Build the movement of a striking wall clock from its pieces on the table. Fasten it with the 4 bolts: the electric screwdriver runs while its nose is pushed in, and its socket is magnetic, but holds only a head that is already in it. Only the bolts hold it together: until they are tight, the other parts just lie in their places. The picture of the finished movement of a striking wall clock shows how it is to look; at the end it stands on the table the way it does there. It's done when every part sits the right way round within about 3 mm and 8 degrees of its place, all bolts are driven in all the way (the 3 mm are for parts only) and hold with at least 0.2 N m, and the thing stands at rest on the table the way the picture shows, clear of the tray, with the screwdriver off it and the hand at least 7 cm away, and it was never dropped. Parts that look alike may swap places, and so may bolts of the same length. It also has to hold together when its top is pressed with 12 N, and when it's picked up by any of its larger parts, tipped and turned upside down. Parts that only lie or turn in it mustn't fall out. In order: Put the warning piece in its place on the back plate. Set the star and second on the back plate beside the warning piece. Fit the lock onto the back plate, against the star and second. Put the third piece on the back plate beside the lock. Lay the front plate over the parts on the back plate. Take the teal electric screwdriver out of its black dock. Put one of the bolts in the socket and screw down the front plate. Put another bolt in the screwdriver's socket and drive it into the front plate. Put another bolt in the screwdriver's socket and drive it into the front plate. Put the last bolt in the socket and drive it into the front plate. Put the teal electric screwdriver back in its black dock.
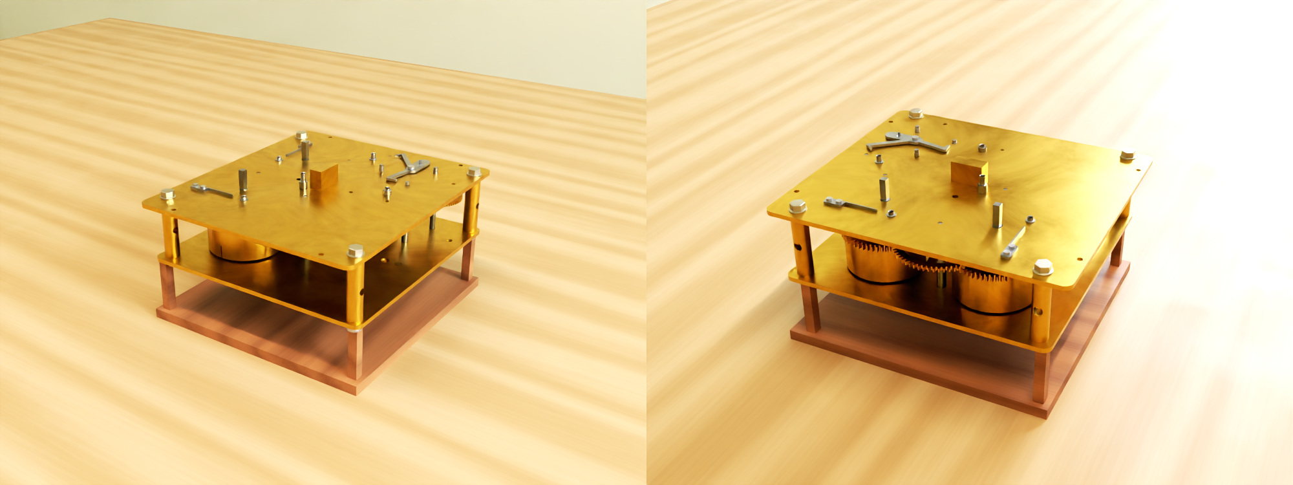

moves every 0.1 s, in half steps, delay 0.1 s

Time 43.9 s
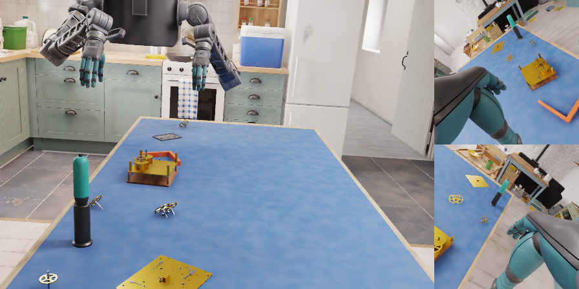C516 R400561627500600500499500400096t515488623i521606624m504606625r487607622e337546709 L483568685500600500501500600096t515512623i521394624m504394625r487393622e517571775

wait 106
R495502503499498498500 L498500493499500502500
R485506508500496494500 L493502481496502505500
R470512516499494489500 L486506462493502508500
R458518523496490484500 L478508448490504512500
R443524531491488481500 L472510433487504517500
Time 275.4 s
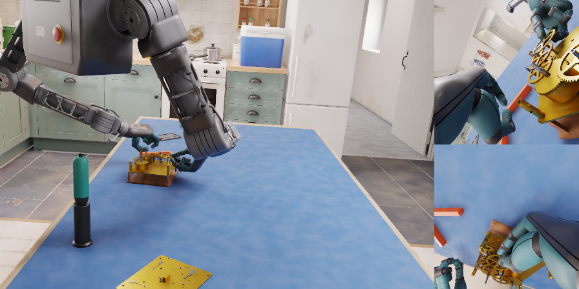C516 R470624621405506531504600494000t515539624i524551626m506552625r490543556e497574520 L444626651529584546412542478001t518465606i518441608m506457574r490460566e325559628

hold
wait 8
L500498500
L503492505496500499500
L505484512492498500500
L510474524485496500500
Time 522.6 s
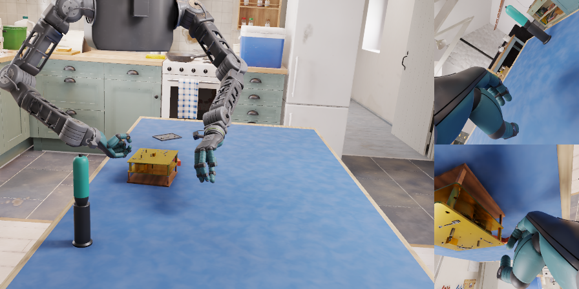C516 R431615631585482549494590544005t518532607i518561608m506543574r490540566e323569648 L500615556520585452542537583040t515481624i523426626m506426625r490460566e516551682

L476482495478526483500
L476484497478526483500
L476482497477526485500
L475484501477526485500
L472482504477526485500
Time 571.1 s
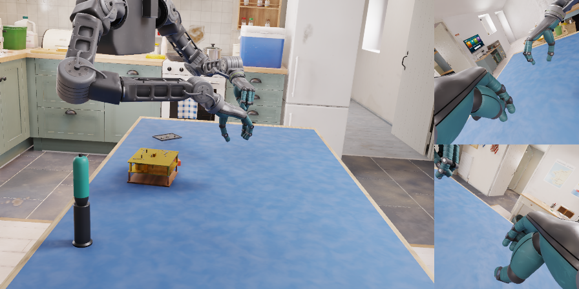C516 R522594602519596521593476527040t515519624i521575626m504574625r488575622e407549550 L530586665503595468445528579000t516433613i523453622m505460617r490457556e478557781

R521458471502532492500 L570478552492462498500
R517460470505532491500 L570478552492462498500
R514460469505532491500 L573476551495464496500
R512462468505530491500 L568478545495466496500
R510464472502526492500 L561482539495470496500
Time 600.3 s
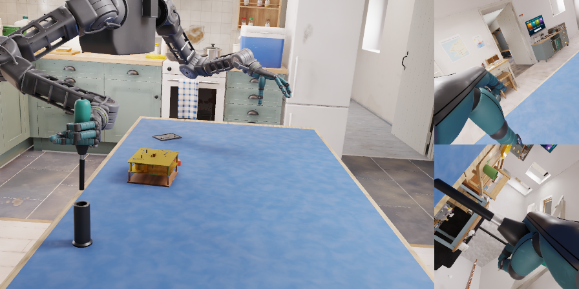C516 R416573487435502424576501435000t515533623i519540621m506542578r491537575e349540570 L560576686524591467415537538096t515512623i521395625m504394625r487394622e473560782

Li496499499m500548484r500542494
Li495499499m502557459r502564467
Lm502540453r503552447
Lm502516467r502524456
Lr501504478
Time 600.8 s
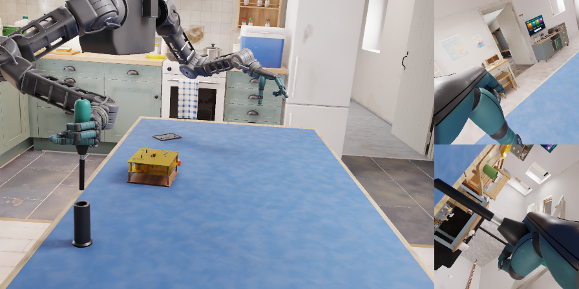C516 R416573487435502424576501435000t515533623i519540621m506542578r491537575e349540570 L560576686524591467415537538071t515513623i516398625m506455582r490460581e473560782

Lm500501496r500501493
Lr500500495
Lt500494501i500506500
Lt500488501i500512500r500499498
Lt500486501
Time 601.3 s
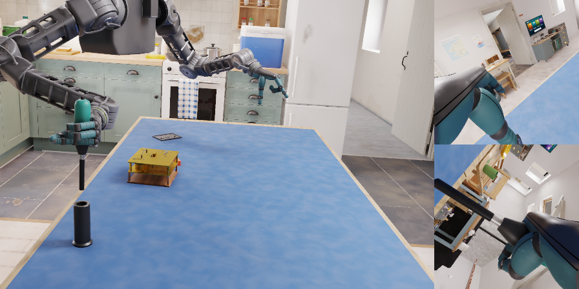C516 R416573487435502424576501435000t515533623i519540621m506542578r491537575e349540570 L560576686524591467415537538069t515511623i515398625m506457575r490460567e473560782

Lt500488498i500511491
Lt499489492i500513483
Lt500486483i500511484
Li501509490
Lt501489490i501510498
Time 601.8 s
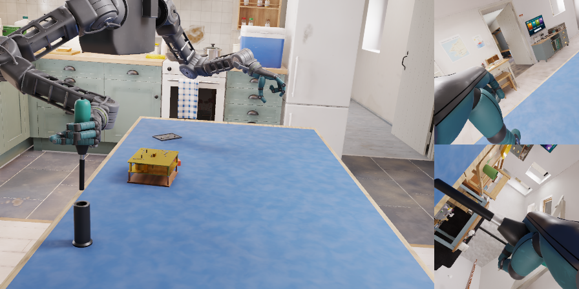C516 R416573487435502424576501435000t515533623i519540621m506542578r491537575e349540570 L560576686524591467415537538032t516487613i516423609m506457575r490460566e473560782

Lt501490496i501512499
Lt501490499i501512500
Ri506474480 Lt501491500i501505500
Lt501494500i501505500
Lt500495500
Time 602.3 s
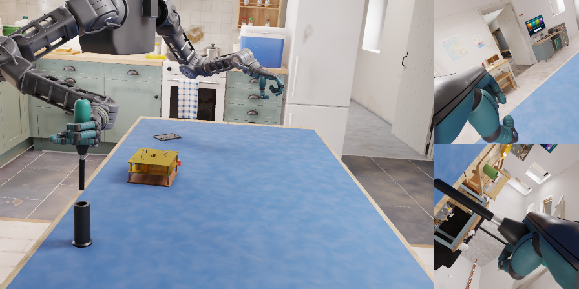C516 R416573487435502424576501435000t515533623i519539621m506542578r491537575e349540570 L560576686524591467415537538013t517474607i518436608m506457575r490460566e473560782

Ri506474481 Lt499502499i500504499m500500499
Lt500495497i501510496m500500497r500500498
Lt502487493i503515491r500500497
Lt502485493i503514492m500500497r500500497
Lt500502502i498492504m500500502r500500502
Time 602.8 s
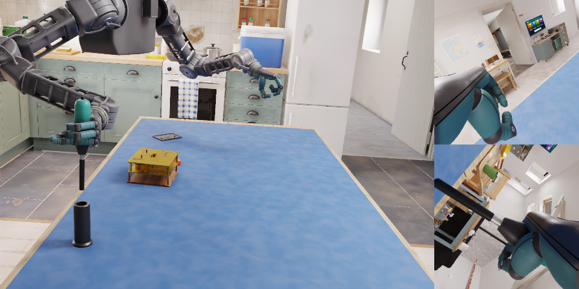C516 R416573487435502424576501435000t515533623i519540621m506542578r491537575e349540570 L560576686524591467415537538000t517466604i519447604m506457572r490460564e473560782

Lt499505504i498489506
hold
hold
hold
Ri507473480
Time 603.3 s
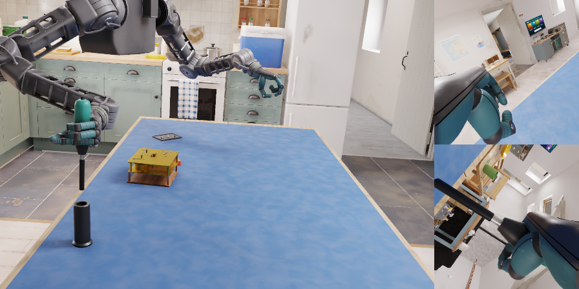C516 R416573487435502424576501435000t515533623i519540621m506542578r491537575e349540570 L560576686524591467415537538004t517467606i518439608m506457574r490460566e473560782

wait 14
R506496502501500496500
R515490506502500494500
R533480514505498489500
R550470521507498483500
R565462528506496479500
R578458532507496475500
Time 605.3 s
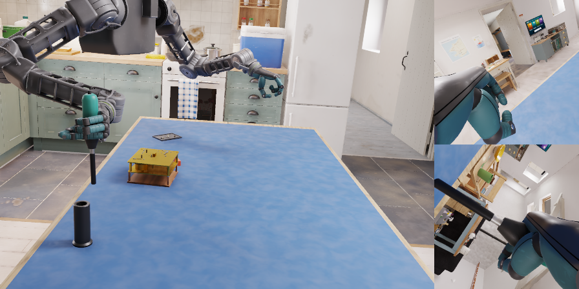C516 R424568490436510424576496436000t515533623i519540621m506542578r491537575e353543569 L560576686525591467415537538004t517467606i518439608m506457574r490460566e473560782

R586458534508494473500e543522475
R590460535509494471500
R589462539509492471500
R587464543509492471500
R587468545507492471500e558522480
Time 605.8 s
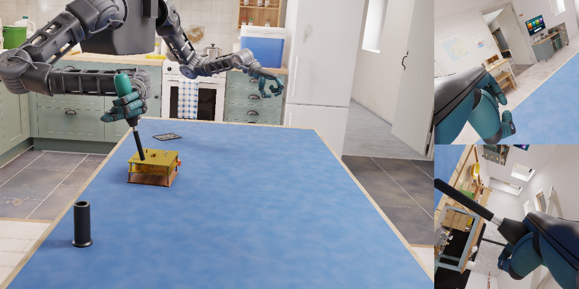C516 R444560499444527422577482439000t515533623i519539621m506542578r491537575e363548564 L560576686525591467415537538004t517467606i518439608m506457574r490460566e473560782

R587470543507490471500
R587472543506488473500
R586472547506488473500
R583474550504488472500
R581478551504486474500
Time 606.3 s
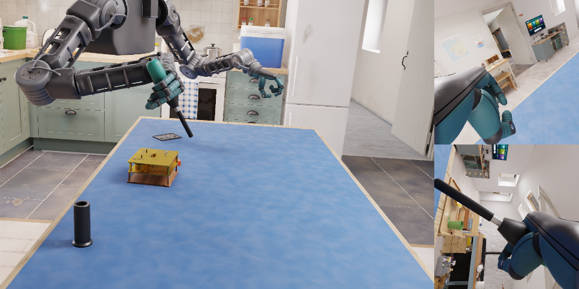C516 R468553511461543419576466445000t515533623i519539621m506542578r491537575e379555560 L560576686525591467415537538004t517467606i518439608m506457574r490460566e473560782

R580484555503484476500e555522506
R578486559503484476500
R578488561503482476500
R577492565502480478500
R574492568502478480500
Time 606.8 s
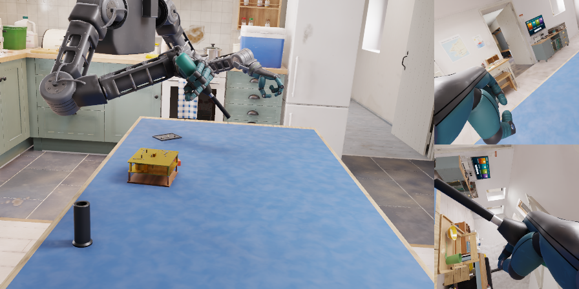C516 R490549526483552416574450454000t515533623i519539621m506542578r491537575e394562563 L560576686525591467415537538004t517467606i518439608m506457574r490460566e473560782

R571492569501478482500e542518514
R566494572501476484500
R561498576502474486500
R558502580502474488500
R556504579501472490500
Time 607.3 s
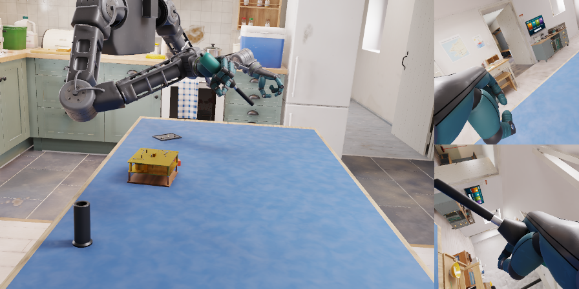C516 R511548547511553416573438471000t515533623i519539621m506542578r491537575e406568569 L560576686524591467415537538004t517467606i518439608m506457574r490460566e473560782

R553508581500470492500t515537481e519508514
R550510584502470494500
R547514587501470496500
R542518590503468497500i506474481e513506512
R538522589502468499500
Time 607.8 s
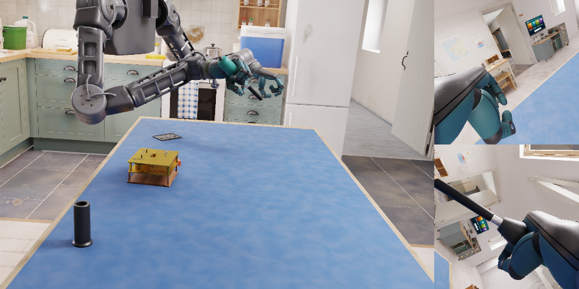C516 R524550567533551421574434488000t515532623i519539621m506542578r491537575e410570573 L560576686525591467415537538004t517467606i518439608m506457574r490460566e473560782

R535524586502468501500
R531528586503468503500
R526532587503468503500i507473480
R525534578503470503500e507500504
R523534569503474503500
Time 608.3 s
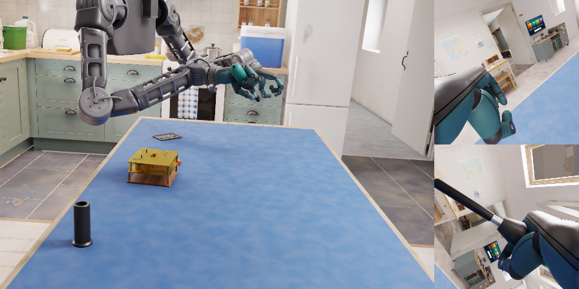C516 R533557591554552434575434509000t515533623i519540621m506542578r491537575e413572577 L560576686524591467415537538004t517467606i518439608m506457574r490460566e473560782

R518526553503480503500
R512520537503486503500
R507510519503492503500
R504502507501496502500
hold
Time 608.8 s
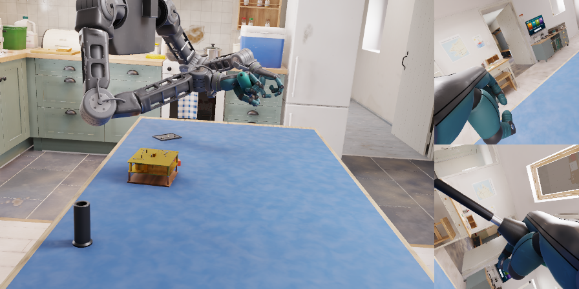C516 R538564604563554444574435519000t515533623i519540621m506542578r491537575e414573578 L560576686524591467415537538004t517467606i518439608m506457574r490460566e473560782

hold
hold
hold
R500500500501500502500 B499503498
B497508493
B495515486
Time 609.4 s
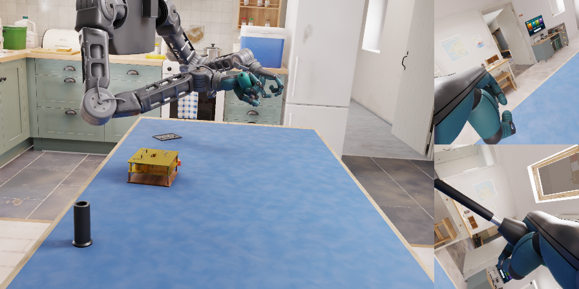C516 R538564604562555444574436520000t515533623i519540621m506542578r491537575e414572578 L560576686524591466415537539004t517467606i518439608m506457574r490460566e473560782

B493523479
B491530473
R499498502 B488536467
B484542462
R500500500499500502500 B481548458
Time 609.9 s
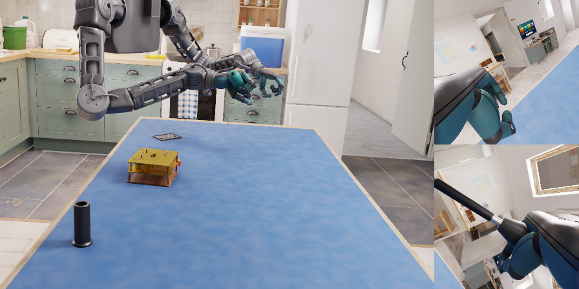C516 R530564608557555439576436512000t515533623i519540621m506542578r491537575e406572592 L560576687521591464419537546004t517467606i518439608m506457574r490460566e481560790

R499500502 B478552454
R501498502 B474556449
B470559446
B466561444
B462561442
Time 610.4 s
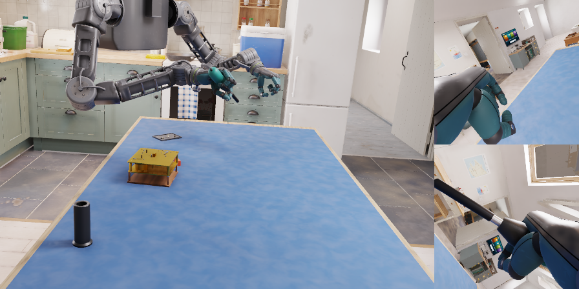C516 R513564620545555429577436499000t515533623i519539621m506542578r491537575e389572625 L557576693514591461429537560004t517467606i518439608m506457574r490460566e498560807

B459560441
B457559441
B454557441
B452554442
B452550444
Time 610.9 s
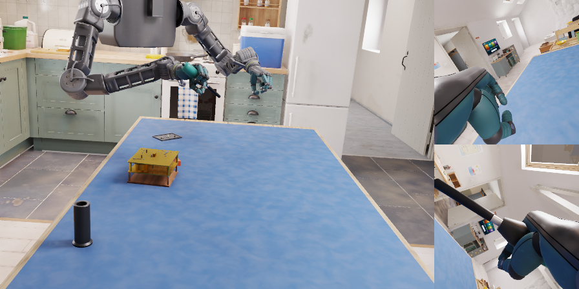C516 R488564640529555422575436482000t515533623i519539621m506542578r491537575e369572671 L547576701506591459444537574004t517467606i518439608m506457574r490460566e514560826

B453545447
B455540450
B457535454
B460529459
B464525464
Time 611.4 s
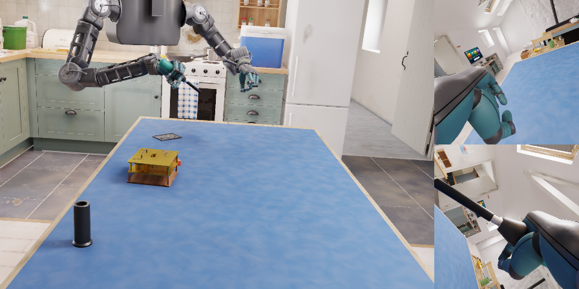C516 R464564661514555418570436469000t515533623i519539621m506542578r491537575e353572715 L533576711498591459458537583004t517467606i518439608m506457574r490460566e525560839

B470521469
B475516475
B481511481
Ri506474481 B487507487
B494503493
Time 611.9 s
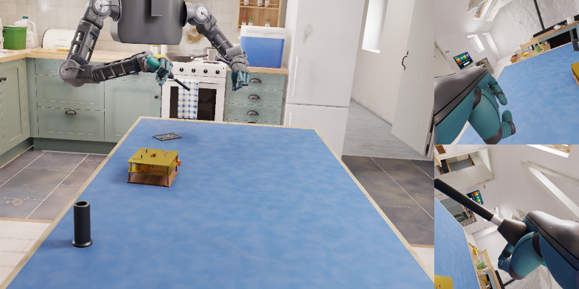C516 R451564674505555417567436462000t515533623i519539621m506542578r491537575e345572740 L524576716494591459466537587004t517467606i518439608m506457574r490460566e529560845

hold
Ri507473480
hold
Rm500500495
hold
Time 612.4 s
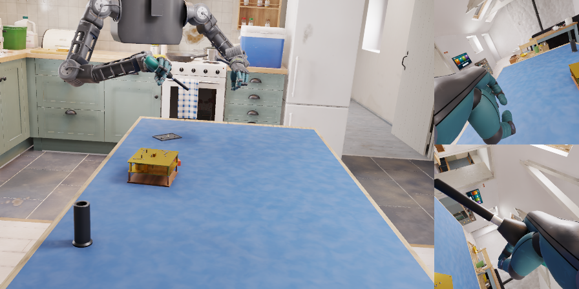C516 R450564674505555417567436462000t515533623i519540621m506542578r491537575e344572742 L523576716494591459467537587004t517467606i518439608m506457574r490460566e530560846

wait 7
L498500499
L492502500502504499500
L481506501506508495500
L469510499509514492500
L456516500512520489500
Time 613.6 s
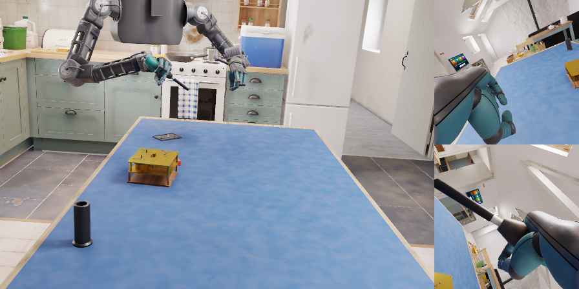C516 R450564674505555417567436462000t515533623i519540621m506541578r491537575e344572743 L521577716494592462471535589004t517467606i518439608m506457574r490460566e530560845

L446522499515526486500
L439528501515530484500
L439532503515532484500
L442536506515532484500
L445538509515530486500
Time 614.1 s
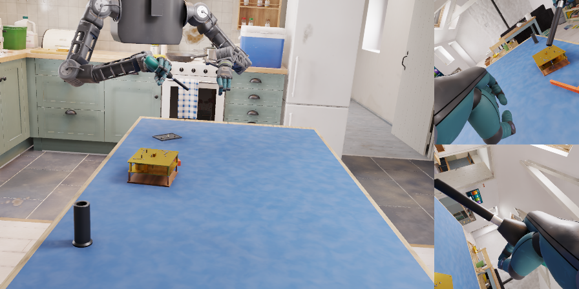C516 R450564674505555416567436462000t515533623i519539621m506541578r491537575e344572743 L506584717499597475499525597004t517467606i518439608m506457574r490460566e532559839

L444540513515530486500
L445542517513532485500
L447542518513532485500
L450546521513532483500
L452546521511532483500
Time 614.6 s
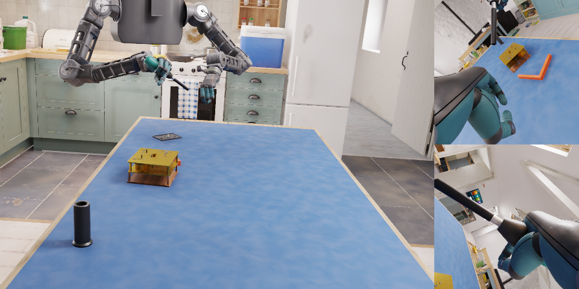C516 R450564674505555417567436462000t515533623i519539621m506541578r491537575e344572743 L492595722508599486529511595004t517467606i518439608m506457574r490460566e532559834

L456550522511532484500
L460552523510532486500
L462552524510534486500
L463554527511534484500
L464558529511532484500
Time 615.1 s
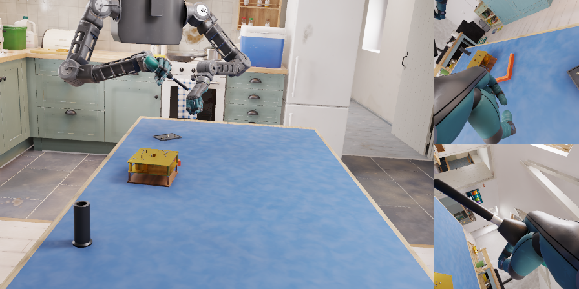C516 R450564674505555417567436462000t515533623i519539621m506541578r491537575e344572743 L481611729521598492559494580004t517467606i518439608m506457574r490460566e530560829

Ri506474481 L468560530510532486500
L473556527508528488500
L479548521507524490500
L485536514506518493500
Ri507473480 L492522506504510495500
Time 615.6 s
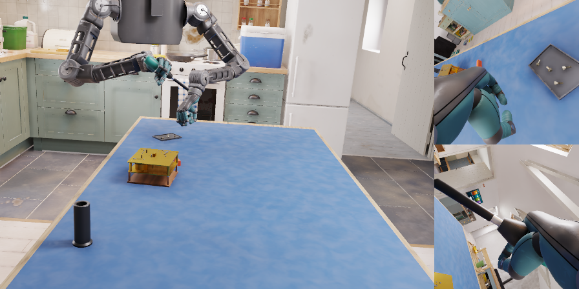C516 R450564674505555417567436462000t515533623i519540621m506541578r491537575e344572743 L475623735529596493575482564004t517467606i518439608m506457574r490460566e528562827

L497510503
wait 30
Ri506474481
hold
hold
hold
Ri507473480
hold
hold
hold
hold
hold
hold
hold
L500498500500502500500
R499496498502500501500 L498490499
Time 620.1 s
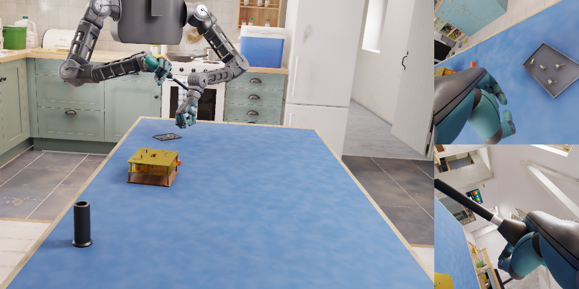C516 R450564674505555417567436462000t515533623i519540621m506541578r491537575e344572743 L474625736530595494576480562004t517467606i518439608m506457574r490460566e528562826

R493496494504500501500 L494480498499502502500
R488492490508502502500 L484476497497506503500
R483490489510502503500 L473478498494514505500
R479488485509502505500 L459484498493522508500
R476488482509502505500 L448492499491526510500
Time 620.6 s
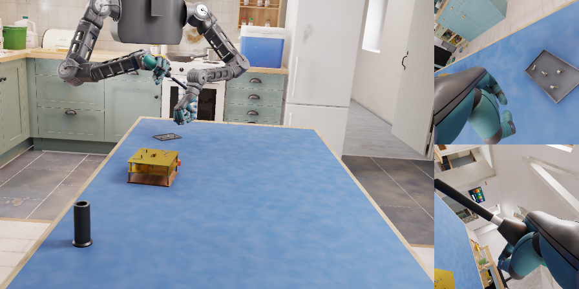C516 R448563672503558419567438459000t515533623i519540621m506541578r491537575e343571741 L471621735528596490580483558004t517467606i518439608m506457574r490460566e528561826

R472488481512502503500 L442502497491532508500
R472488483510500503500 L440510499492536506500
R469488485508500502500 L444512498495536503500
R469488486506502502500 L449512502498536501500
R468488488506502502500 L455510503501538498500
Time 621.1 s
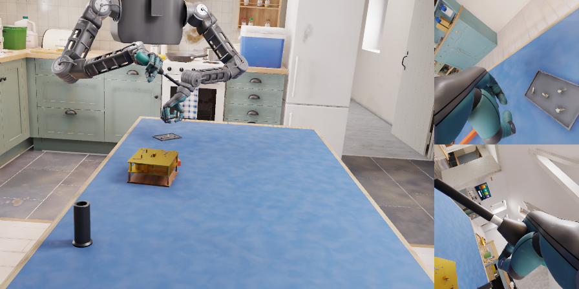C516 R439561668501564423569444454000t515533623i519540621m506541578r491537575e337567738 L455622735517596476595491530004t517467606i518439608m506457574r490460566e526562819

R467488490 L462510503506536495500
R467490492e464480494 L468510503510536495500
R466492494 L474510505512534495500
R466492494 L479510506514534494500
R465492498 L483510508519532493500
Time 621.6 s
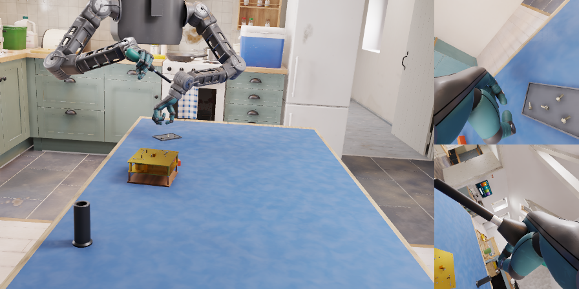C516 R432559666500565424569445452000t515533623i519539621m506541578r491537575e330563737 L446624736513597477599487501004t517467606i518439608m506457574r490460566e523562809

R463492497499498498500 L488510507521530494500
R463496497 L492510506523530494500
R465496498496498499500 L496510505523530492500
R467494499496500499500 L500508506525528493500
R466494502494500498500 L500508506526528495500
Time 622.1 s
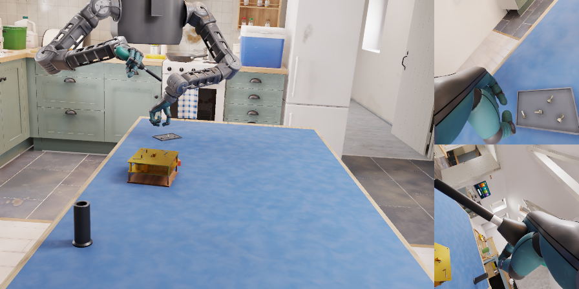C516 R422557665502564423569443454000t515533623i519539621m506541578r491537575e319558740 L443627738514599492594484470004t517467606i518439608m506457574r490460566e516560797

R465496504495498496500 L500510508526528495500
R465496506494498498500 L500512508526526495500
R465494506494498498500e461472518 L502512509525524495500
R467494507494500498500i506474481 L504516507523522494500
R467496507494500498500 L503522505518518495500
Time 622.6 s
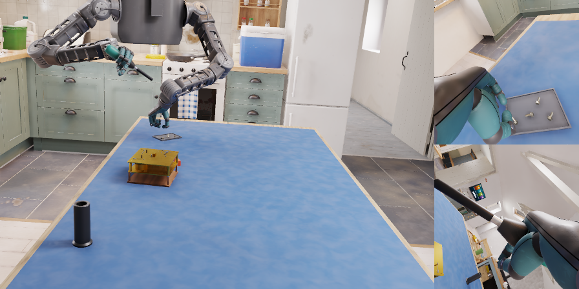C516 R413556666504559420568439459000t515533623i519539621m506541578r491537575e309553745 L444630741518598511583491445004t517467606i518439608m506457574r490460566e506558786

R469496505494500498500 L503526505513512498500
R474498505496500499500i507473480 L503526503509506498500
R482496505e480480513 L502522501
R487496502498500499500 L498516499
hold
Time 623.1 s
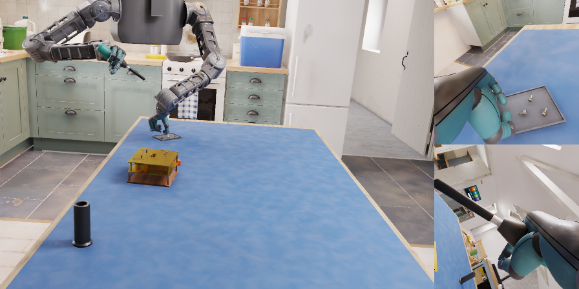C516 R406555667505555417567436462000t515533623i519540621m506541578r491537575e302548750 L444636743522596520577496436004t517467606i518439608m506457574r490460566e498559782

L500504500
hold
L501500498
hold
hold
hold
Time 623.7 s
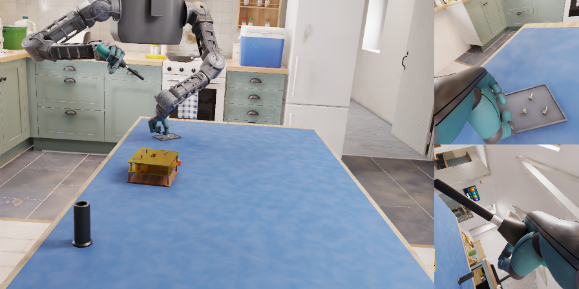C516 R405555667505554416567436462000t515533623i519539621m506541578r491537575e302547751 L444637742522596520577495436004t517467606i518439608m506457574r490460566e497559782

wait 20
Ri506474481
hold
L502500501
Ri507473480 L505502504
L512504510500502500500
L514506515
L516508515
L514510515
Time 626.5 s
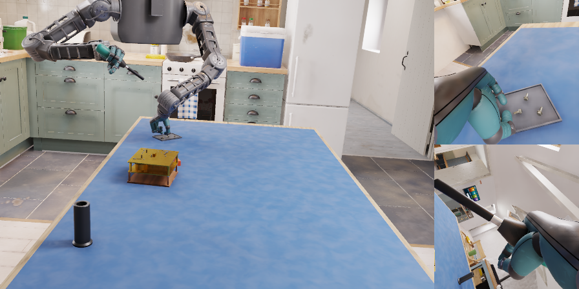C516 R405555667505554416567436462000t515533623i519540621m506541578r491537575e302547751 L446638744522596519576495436004t517467606i518439608m506457574r490460566e499559783

L511510512
L507510506500502500500
L504512501
L500512500
L500508500
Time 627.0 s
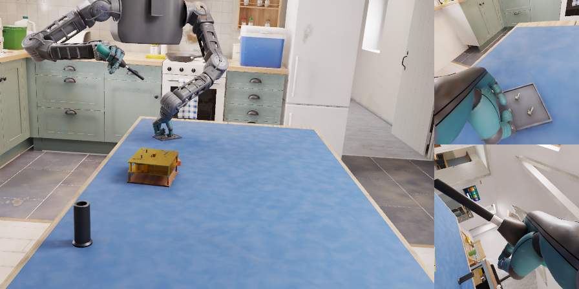C516 R405555667505554416567436462000t515533623i519540621m506541578r491537575e302547751 L449641747522596519576495435004t517467606i518439608m506457574r490460566e501560785

L500506500
L501506498
L500506500
hold
hold
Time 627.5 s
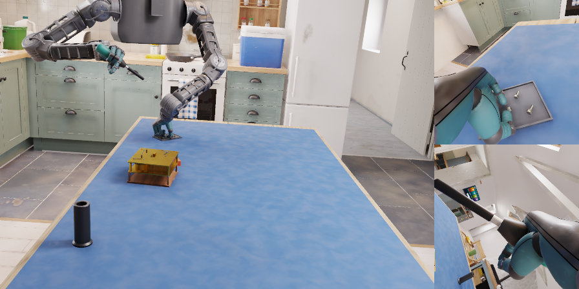C516 R405555667505554416567436462000t515533623i519540621m506541578r491537575e302547751 L449642747522596519576496435004t517467606i518439607m506457574r490460566e500560785

Li499499501
hold
Li499499502
Lt501496501i500503502
Lt500495500i500504501
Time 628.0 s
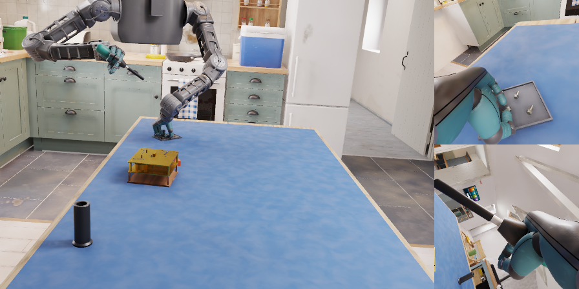C516 R405555667505554416567436462000t515533623i519540621m506541578r491537575e302547751 L449642747522596519576496435004t517467606i518440607m506457574r490460566e500561785

Li500504501
Li501504501
Li500504501
Lt500499500i500504500
Lt500498500i500504500
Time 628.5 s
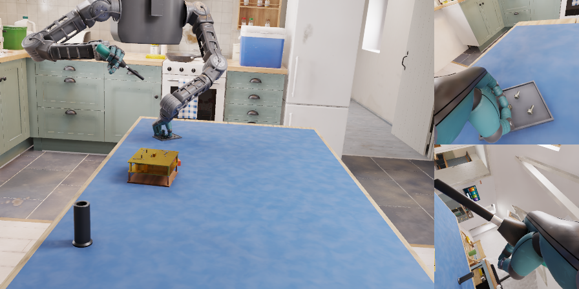C516 R405555667505554416567436462000t515533623i519539621m506541578r491537575e302547751 L448642747522596519576496435000t517462606i519446607m506457574r490460566e500561785

Lt500501500i500500501
Lt500499499i500502499m500500499r500500499
Lt501497498i501503498m500500497r500500497
L502502499
L502500501m500500497r500500497
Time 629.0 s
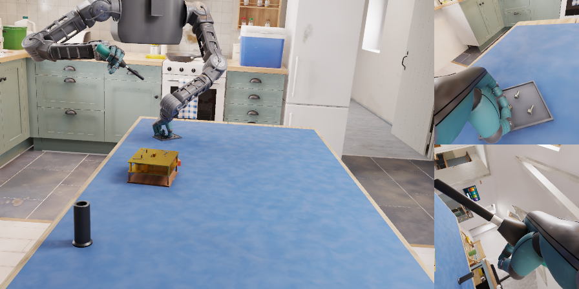C516 R405555667505554416567436462000t515532623i519539621m506541578r491537575e302547751 L449642747522596519576496435000t518462605i519447607m506457572r490460564e500561785

L502496501i500503499m500500497r500500497
Ri506474481 L500490500m500500497
L499482498m500500497r500500497
L501478498t500497499i501504498m500500497r500499497
Ri507473480 L502474499m500500497e518490497
